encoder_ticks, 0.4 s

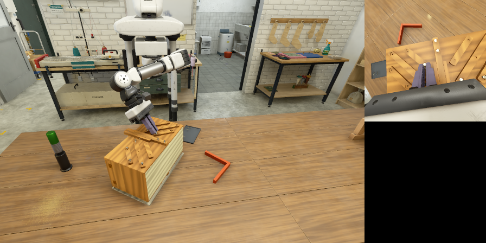R joints -30 114 97 84 -82 -98 -110, 855 -16 952, 28 48 -83, 86 -51 0, 6. Torso joints 527. Base. Camera 1471 -6 1380, -83 14 -54, 16 99 2
1702,3344,3154,3008,1110,931,798,6,527,0,0,2048

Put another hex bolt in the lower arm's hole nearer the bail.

1702,3343,3154,3008,1111,931,798,21,527,0,0,2048
